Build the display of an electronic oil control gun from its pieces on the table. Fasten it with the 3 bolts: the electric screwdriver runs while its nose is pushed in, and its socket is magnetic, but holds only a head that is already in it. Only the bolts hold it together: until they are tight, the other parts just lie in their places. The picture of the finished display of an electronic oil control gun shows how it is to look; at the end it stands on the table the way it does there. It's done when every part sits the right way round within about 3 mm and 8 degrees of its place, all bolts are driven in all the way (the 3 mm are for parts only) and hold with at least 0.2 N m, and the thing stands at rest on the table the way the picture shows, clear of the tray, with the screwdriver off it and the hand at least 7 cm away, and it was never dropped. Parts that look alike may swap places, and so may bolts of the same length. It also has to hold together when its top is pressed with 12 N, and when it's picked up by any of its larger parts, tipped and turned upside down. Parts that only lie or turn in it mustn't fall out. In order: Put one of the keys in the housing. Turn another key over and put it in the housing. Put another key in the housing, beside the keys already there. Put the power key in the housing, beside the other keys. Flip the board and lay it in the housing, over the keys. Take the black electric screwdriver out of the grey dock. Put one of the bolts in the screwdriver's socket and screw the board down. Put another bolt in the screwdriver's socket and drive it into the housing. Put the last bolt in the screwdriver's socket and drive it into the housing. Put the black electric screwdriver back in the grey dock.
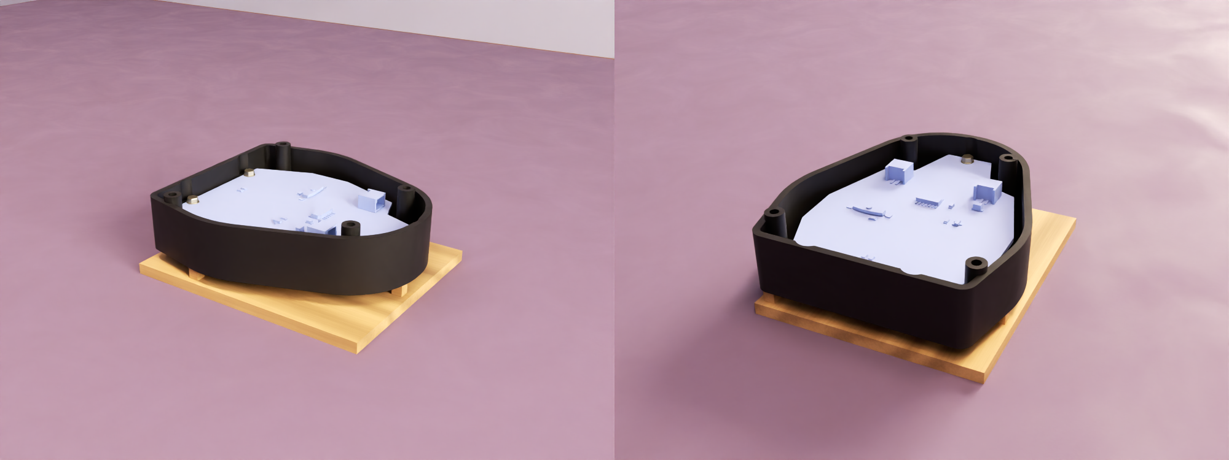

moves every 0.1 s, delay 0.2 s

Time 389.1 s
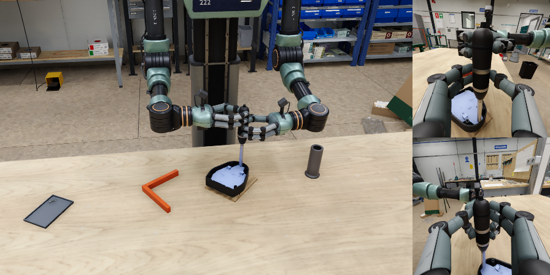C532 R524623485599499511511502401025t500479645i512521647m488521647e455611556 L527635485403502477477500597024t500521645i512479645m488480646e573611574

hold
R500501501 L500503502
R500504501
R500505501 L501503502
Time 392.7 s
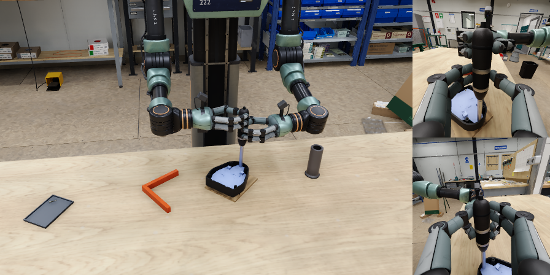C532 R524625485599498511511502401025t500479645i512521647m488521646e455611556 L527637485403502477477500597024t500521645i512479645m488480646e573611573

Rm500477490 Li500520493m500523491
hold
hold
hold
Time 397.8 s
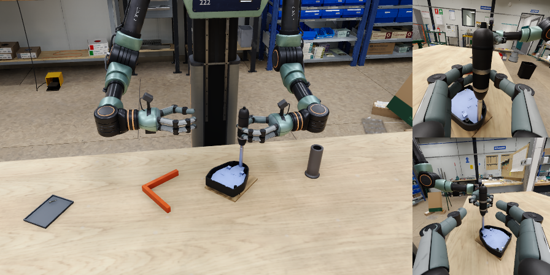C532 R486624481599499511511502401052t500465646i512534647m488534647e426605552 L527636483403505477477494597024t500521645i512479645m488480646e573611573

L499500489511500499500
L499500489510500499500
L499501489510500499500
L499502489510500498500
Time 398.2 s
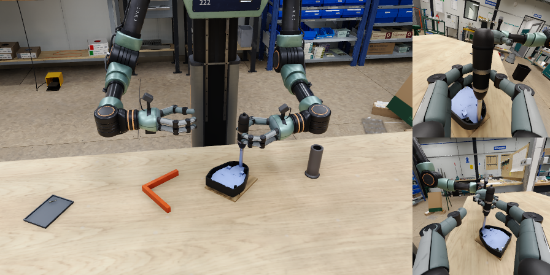C532 R486624481599499511511502401052t500465646i512534647m488534647e426605552 L527636478403509479477480595024t500521645i512480645m488480646e573610567

L498503489511500498500
L498503490510500499500
L499503491509500499500
L500500494506500499500
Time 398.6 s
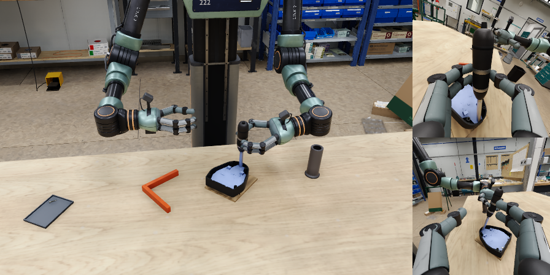C532 R486624481599499511511502401052t500465646i512534647m488534647e426605552 L526637473403515480477466591024t500521645i512479645m488480646e572609561

L501497498
L501493500
L501492500
L501494500
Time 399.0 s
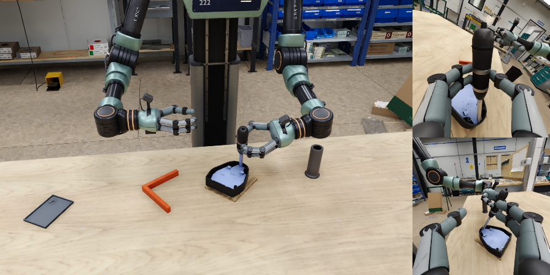C532 R486624481599499511511502401052t500465646i512534647m488534647e426605552 L526638470403517482476460588024t500521645i512479645m488480646e572607557

hold
hold
hold
hold
hold
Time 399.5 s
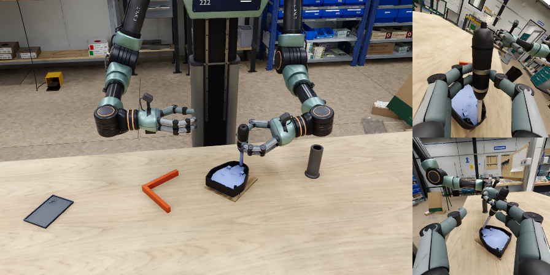C532 R486624481599499511511502401052t500465646i512534647m488534647e426605552 L526636470403517482476460588024t500521645i512479645m488480646e572607557

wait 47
Rt500499500i500501500m500501500
Rt500492502i500508502m500508502
Rt500480503i500520503m500521503
Rt500469501i500533500m500528501
Rt500467498i500531498m500527499
Rt500479497i500521497m500521497
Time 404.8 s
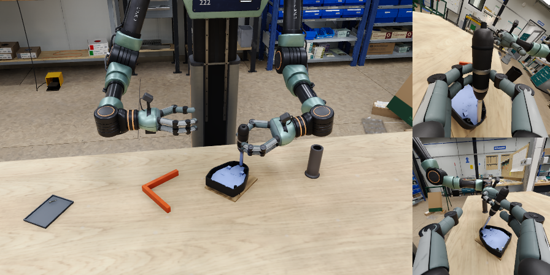C532 R486624481599499511511502401079t500452649i512547650m488548650e426605552 L526636470403517482476460588024t500521645i512479645m488480646e572607557

hold
Ri500503499
Rt500499499
hold
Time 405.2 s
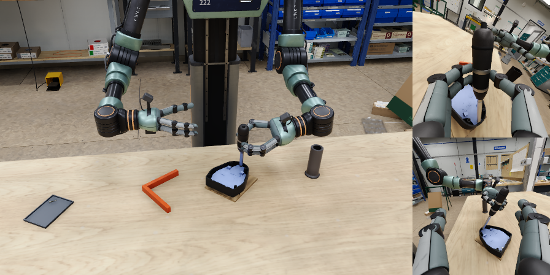C532 R486624481599499511511502401126t500426646i512573647m488572647e426605552 L526636470403517482476460588024t500521645i512479645m488480646e572607557

hold
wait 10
R500500500498500501500 L500497501
R496502499494499503500 L500496501
R492506497488497505500 L500495501
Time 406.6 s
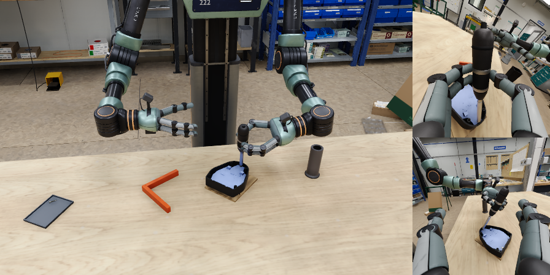C532 R486624481599499511511502401126t500425645i512574647m488573647e426605552 L526636470403517482476460588024t500521645i512479645m488480646e572607557

R488510495481496508500 L500494501
R485512494476495511500t500506500i500494500m500495500 L500492500
R482514494474494512500t500512500i500488500m500489500 L500491500
R481514494474494512500t500512500m500489500 L500490501
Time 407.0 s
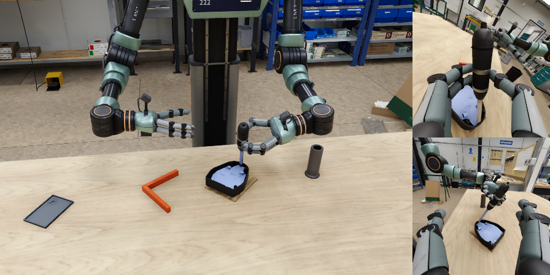C532 R483627479599508514515486402126t500425645i512574647m488573647e424604549 L526635470403517482476460588024t500521645i512479645m488480646e572607558

R482515494474493512500t500510499i500490499m500490499 L501489502498500501500
R483514494474491512500t500507499i500490499m500490499 L501490504497500501500
R483515494474490512500t500505500i500489500m500489500 L501491506496500501500m500523491
R483515493474489512500t500505500i500488500m500488500 L501491507495500501500
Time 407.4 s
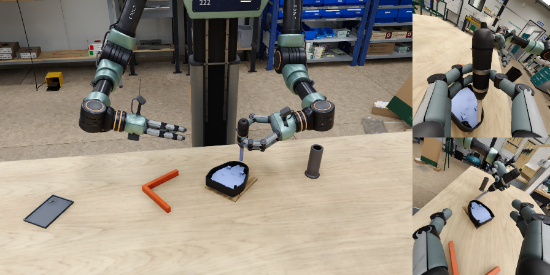C532 R475635476594531515528454416105t500438646i512561647m488561647e421601546 L526631470403516481476461589024t500521645i512479645m488480646e572608558

R483514492475487512500t500506500i500488497m500488497 L502491508494500501500
R483513491476486512500t500508500i500488493m500488493 L502491509494500501500
R482514491477485512500t500509500i500487486m500487487 L502491510493500501500
R482514492479484512500t500509498i500488487m500488487 L501491510493500501500
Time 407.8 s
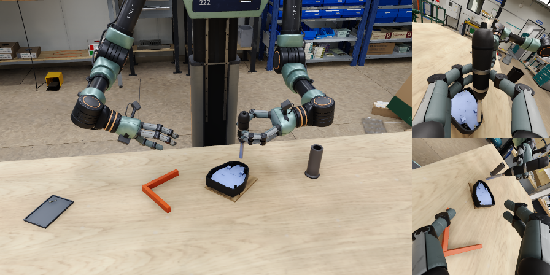C532 R467642472584552514550434444084t500445645i512546646m488546646e419600543 L526628472403514480477467591024t500521645i512479645m488480646e572609562

R483514493479482513500t500509494i500489491m500489491 L501491510493500501500
R484513494480481513500t500509491i500490497m500490496 L501491510493500501500
R484514493481480512500t500511488i500490499m500491499 L502492510493500501500
R483514492482479512500t500511490i500488500m500487500 L502492510494500501500
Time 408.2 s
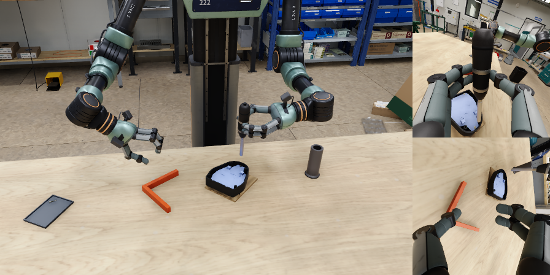C532 R458649467570571513572433482057t500456643i512530632m488530632e419599540 L526624476403511479477476594024t500521645i512479645m488480646e572610566

R483514493483479513500t500509493i500488500m500488500 L502492509494500501500
R482515494484478513500t500507497i500495500m500494500 L502492509493500501500
R482515493486477513500t500505499i500494499m500495499 L502493510494501501500
R483514492487476513500t500505500 L501493509494501501500
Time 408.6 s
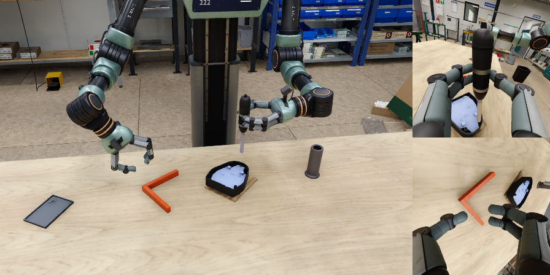C532 R450656464552585511582447522030t500470630i512517631m488517631e421599538 L527621479403508478477484596024t500521645i512479645m488480646e572611571

R484514492488476513500t500512500i500497500 L501493508495500501500
R483515493489476514500t500505499i500498499m500498499 L501493507496500501500
R483515493491475514500t500509496i500493497m500493497 L501494506496500500500
R483515492492474514500t500512493i500489494m500488494 L501495506496500500500
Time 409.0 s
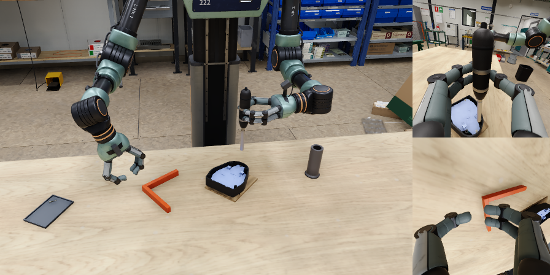C532 R442663460532595508575470559018t500477630i512512630m488513630e425600535 L527619483403505478477493597024t500521645i512479645m488480646e572611574

R484515492493475514500t500513493i500489494m500488494 L501496505497500501500
R486513494494478513500t500509496i500494497m500494497 L501496504498500501500
R491509496495484509500t500497505i500509505m500509505 L501497503498500500500t500471486
R494505498496490506500t500495506 L500498503
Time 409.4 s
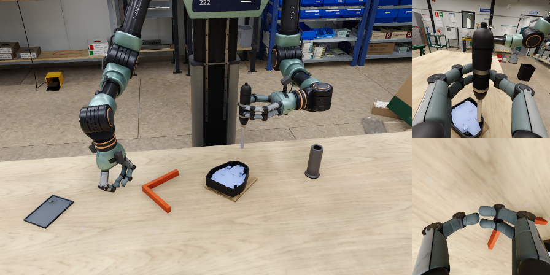C532 R435670456509599504551492586000t500491624i512503626m488503626e430601533 L528617485403503477477498597024t500521645i512479645m488480646e573611576

R497502501498495503500t500495505 L500498502499500500500
hold
R500499501t500499501
hold
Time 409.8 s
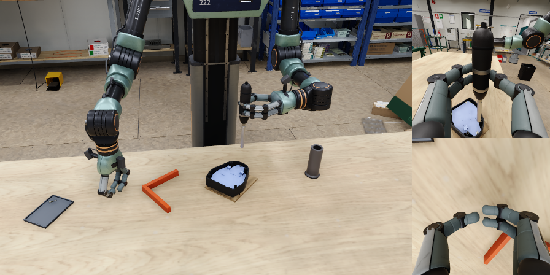C532 R431673454499600500536500593005t500488628i512510630m488510630e432602534 L528617485403503477477499597024t500521645i512479645m488480646e573612577

hold
B500496500
B500485500
B500470500
B500455499
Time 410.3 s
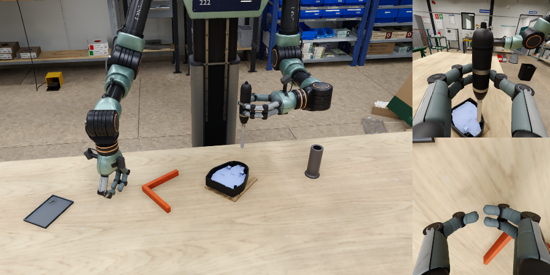C532 R431673454499600500536501593007t500487629i512511630m488511630e431601534 L528617485403503477477500597024t500521645i512479645m488480646e572612577

B500447499
B500443499
B499444499
B499453500
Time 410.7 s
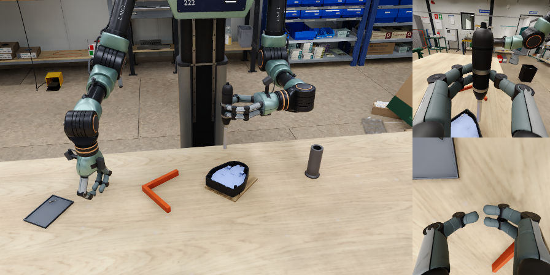C532 R414673452499600500536501593007t500487629i512511630m488511630e415601532 L511617483403503477477499597024t500521645i512479645m488480646e555612574

B500465500
B500482500
hold
hold
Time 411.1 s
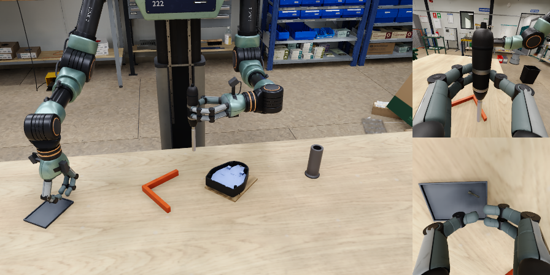C532 R393673449500600500536500593007t500487629i512511630m488511630e394602529 L489617480403503478478500597024t500521645i512479645m488480646e535612572

hold
hold
hold
hold
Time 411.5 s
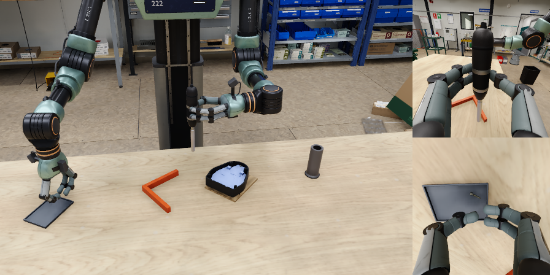C532 R393672449499600500536501593007t500487629i512511630m488511630e393602529 L490617480403503477477499597024t500521645i512479645m488480646e534612572

hold
hold
hold
hold
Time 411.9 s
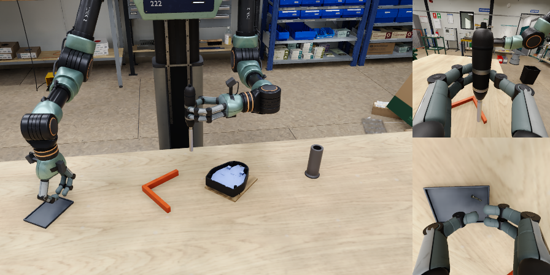C532 R392673449500600500536500593007t500487629i512511630m488511630e393601529 L488617480403503478478500597024t500521645i512479645m488480646e534612572

hold
hold
hold
hold
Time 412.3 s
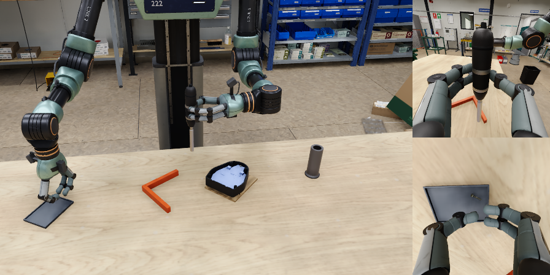C532 R392673449499600500536501593007t500487629i512511630m488511630e393601529 L489617480403503478478500597024t500521645i512479645m488480646e534612572

hold
hold
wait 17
R498501502500498500500
R494504503500495500500
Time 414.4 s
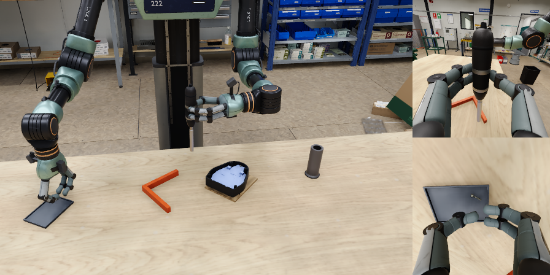C532 R392673449499600500536501593007t500487629i512511630m488511630e393601529 L489617480403503478478500597024t500521645i512479645m488480646e534612572

R492505504500494500500
R493506503500495501500
R496506502
R500506502499499500500
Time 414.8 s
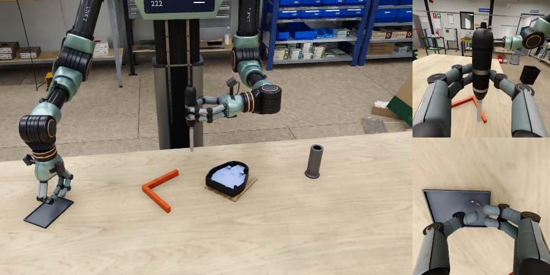C532 R390675450499600500530500596007t500487629i512511630m488511630e392601529 L489617480403503478478500597024t500521645i512479645m488480646e534612572

R501504501
R501501501500500500500
hold
hold
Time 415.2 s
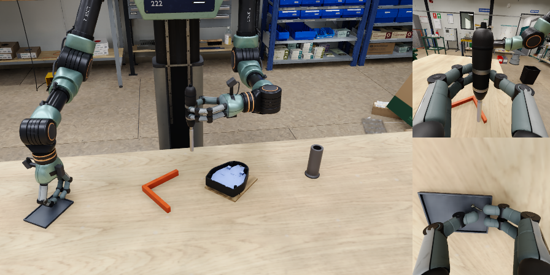C532 R389677450499600499528501596007t500487629i512511630m488511630e392601529 L489617480403503478478500597024t500521645i512479645m488480646e534612572

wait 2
R500500500
R499500499m500501501
R499500498
R499500497
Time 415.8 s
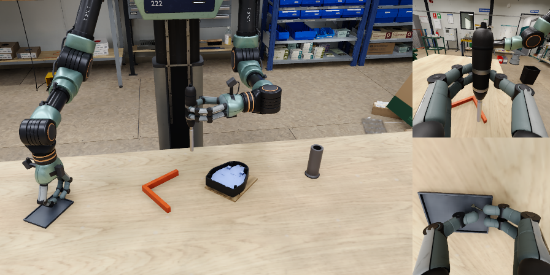C532 R389678450499600500528501596007t500487629i512511630m488511630e393601528 L489617480403503478478500597024t500521645i512479645m488480646e534611572

R499501497
R499500498
R500499499
Rt500503500i500498500m500499501
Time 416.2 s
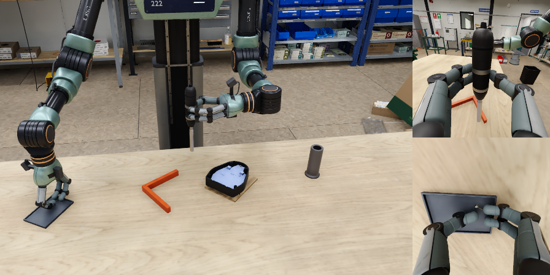C532 R389678448499600500528500596007t500487629i512511630m488511630e393600527 L489617480403503478478500597024t500521645i512479645m488480646e534612572

Rt500505500i500495500m500495500
Rt500505500
Rt500504500i500495500m500495500
R500500501t500499500i500499500m500499500
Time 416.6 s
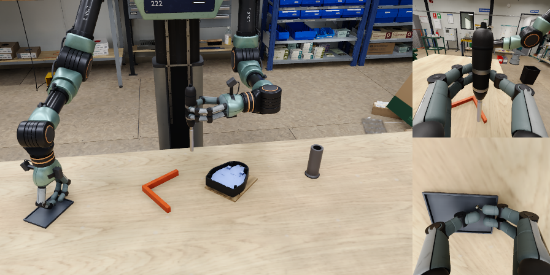C532 R389678448499600500528501596001t500490629i512509631m488509631e393600526 L489617480403503478478500597024t500521645i512479645m488480646e534612572

Rt500501499i500498499m500498499
Rt500504497i500497498m500497498
Rt500505497i500496498m500496498
hold
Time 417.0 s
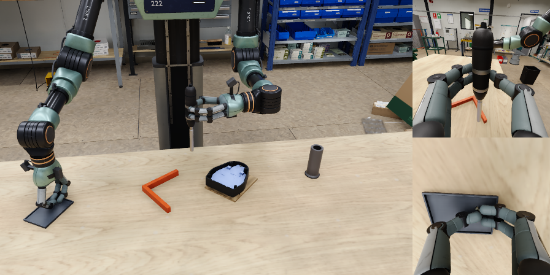C532 R389678448499600500528501596000t500492629i512506630m488506630e393600526 L489617480403503478478500597024t500521645i512479645m488480646e534612572

Rt500502499
Rm500499500
hold
R501498501t500503498m500498499
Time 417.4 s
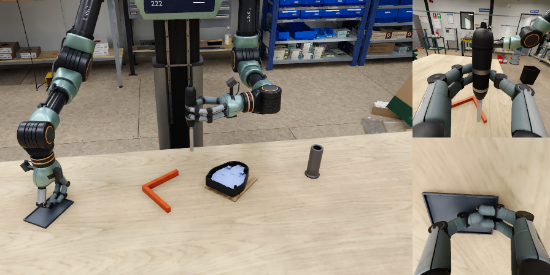C532 R389678448499600500528501596000t500494628i512504629m488504629e393600526 L489617480403503478478500597024t500521645i512479645m488480646e534612572

R501495501t500504498i500497499
R501492501m500497499
R500488501i500496498m500497498
R499485502t500505497m500496498
R500483502t500506497i500495498m500496498
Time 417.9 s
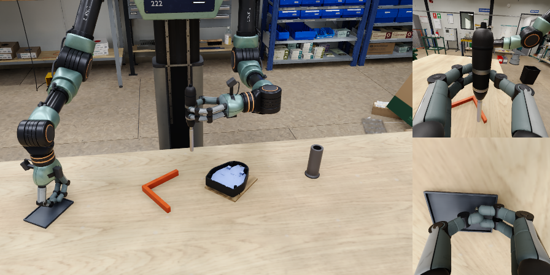C532 R389677448499600500528501596000t500495628i512504630m488504629e393600527 L489617480403503478478500597024t500521645i512479645m488480646e534612572

R501484502t500506496i500495497
R501490501t500506496i500494497m500495498
R500495501
Rm500496498
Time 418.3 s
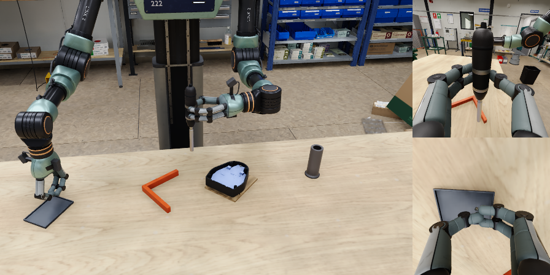C532 R389671448499600499528501596000t500495628i512504630m488503629e391600528 L489617480403503478478500597024t500521645i512479645m488480646e534612572

Rt500505497
Ri500495498
hold
Rm500497498
R501499501
Rt500505497
hold
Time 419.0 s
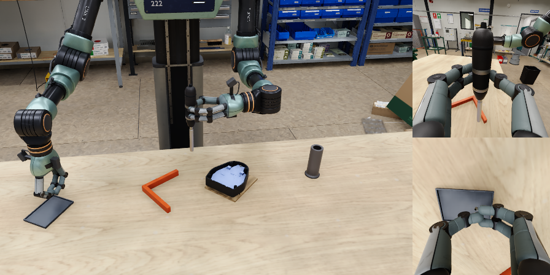C532 R389670448499600500528501596000t500495629i512504630m488502630e391600528 L489617480403503478478500597024t500521645i512479645m488480646e534612572

hold
Ri500496498
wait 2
Rm500497499
hold
R502498502500502499500
R506498503500507496500t500504497m500498498
R511497504500513493500i500497498 L501498501500500501500
R516496506501519489500
R520494508501524487500t500505497i500496498m500497498 L500497501499500502500
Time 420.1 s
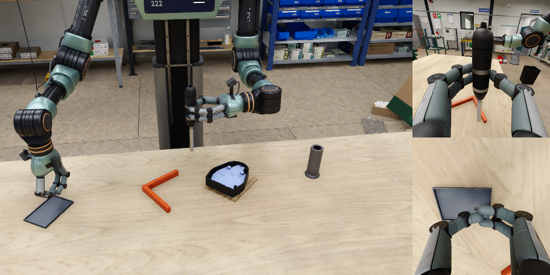C532 R391669449503600500535499594000t500495629i512504630m488503630e390600529 L489617480403503478478499597024t500521645i512479645m488480646e534612572

R521493509501526486500 L500497501499501502500
R522493510502527485500 L500497501499501502500
R522494509502527485500 L499498500500500502500
R522495508504526485500 L499498500500500502500
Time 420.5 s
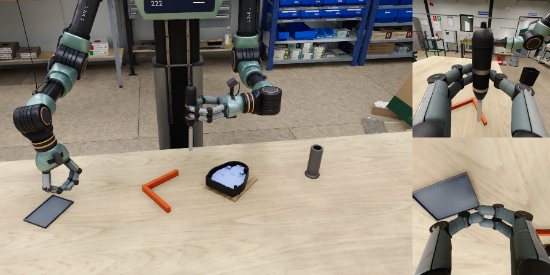C532 R399667452521598497564489576000t500495629i512504630m488503630e387601533 L489616480402500478478500598024t500521645i512479645m488480646e534611571

R522495508505526484500 L499497500499501502500
R522495508506526484500 L500497500499501503500
R521496509508525485500 L500497499
R520495508509524485500 L499497499499500503500
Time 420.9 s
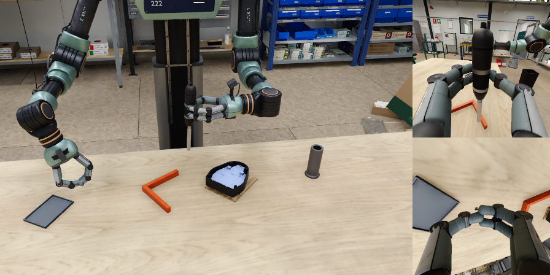C532 R409666455540591490584468544000t500495629i512504630m488503630e384602539 L488615479402497479479500598024t500521645i512479645m488480646e534611570

R520494507510524484500 L499497499499501503500
R520494507511525483500 L499497499499501503500
R519495507511525483500 L499496499499501503500
R519495508512524483500 L499496500499501504500
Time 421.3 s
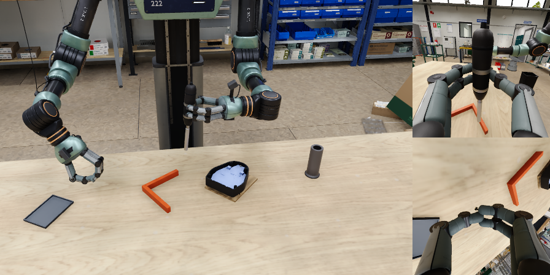C532 R418664458556582485583445507000t500495629i512504630m488503630e382603545 L488615478402493480480500598024t500521645i512479645m488480646e533611569

R519495507513523483500 L499496501499501504500
R520496506514522483500 L500496500499501504500
R521496507515521483500 L500496500499501504500
R521495507515521483500 L499496500499501504500
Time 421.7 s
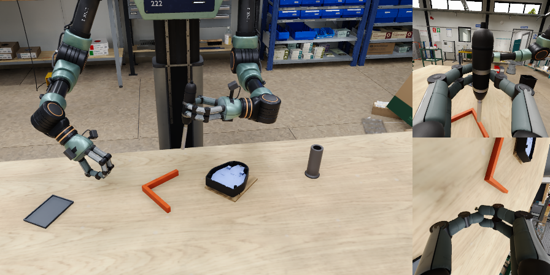C532 R426662460568570477563429468000t500495629i512504630m488503630e382604551 L487614478403487482481500598024t500521645i512479645m488480646e533611567

R520494507516521482500t500504498 L499496500499501504500
R520494508516520482500 L499496500499500504500
R520494509516519482500 L499497500500500503500
R520495509517519482500i500497498m500498499 L499497500500501503500
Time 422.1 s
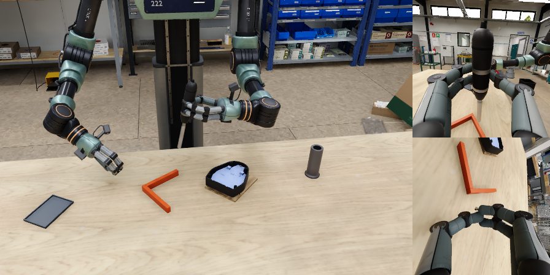C532 R435660463576557469528428437000t500495629i512504631m488503630e385605557 L487612477403481483483500599024t500521645i512479645m488480646e532611565

R520496508518519481500 L499496500499501503500
R520496507517518481500t500503498 L500496500499501503500
R520496508518517481500 L500497500499501503500
R520496508518517481500 L500497500499500503500
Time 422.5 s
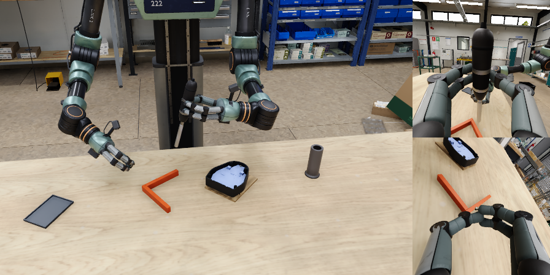C532 R444658466580545460489445417000t500496629i512504631m488503630e389607564 L486611477404476484484500599024t500521645i512479645m488480646e532610564

R520496508518517480500 L500497500500500502500
R519495507518516480500 L500497500500501502500
R519495508519515480500 L500497500499501502500
R520496508518515480500 L499497500499500502500
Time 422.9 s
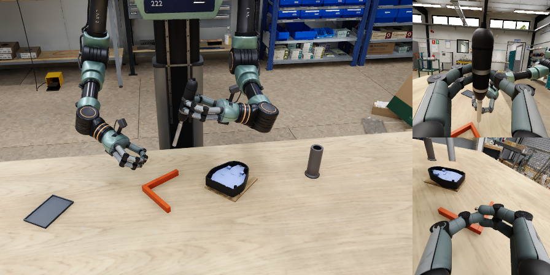C532 R453656469580533450455477413000t500496629i512504631m488503630e396609571 L486611476405473485484500599024t500521645i512479645m488480646e531610562

R520496508518515479500
R520494508517514480500 L499498501500500501500
R521492508515512484500 L499498501500501501500
R521489506511509489500
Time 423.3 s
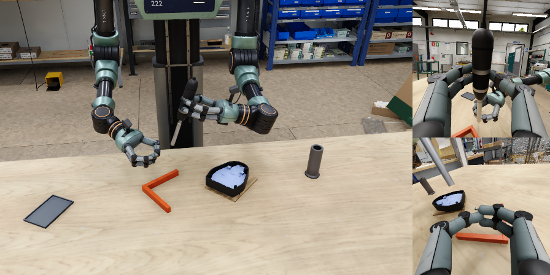C532 R461655472577524440436517425000t500496629i512504631m488503630e405609578 L486610476406471486485500599024t500521645i512479645m488480646e531610561

R519487504505504495500 L500498501499500501500
R514488502 Lt500472487
L500498501500500501500
R501498501500500500500
